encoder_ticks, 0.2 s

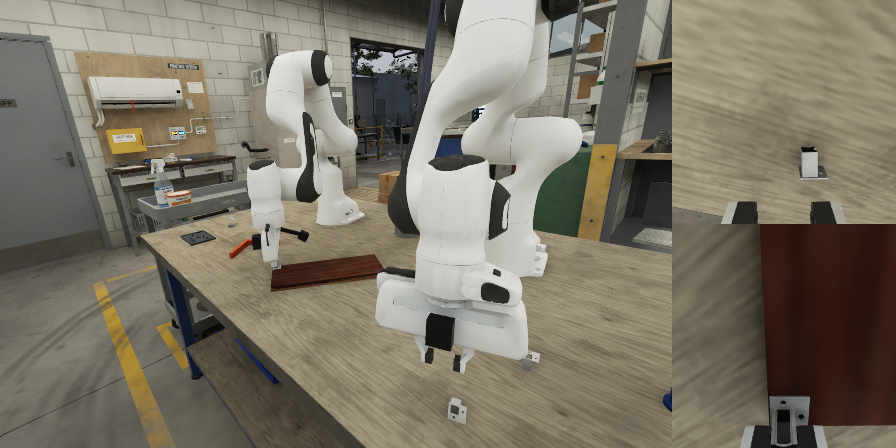R joints 31 27 -1 134 2 19 62, 504 -109 797, 1 0 -100, 56 83 1, 12. L joints -9 22 -3 137 1 15 7, 569 472 833, 11 4 -99, -34 94 0, 30. Camera 923 667 1168, -62 -72 -30, -74 67 -7
2402,2353,2033,3571,2069,2265,2754,12,1946,2297,2015,3605,2056,2215,2133,30

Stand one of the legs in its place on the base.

2394,2354,2039,3573,2075,2258,2747,26,1945,2297,2015,3605,2056,2215,2133,30
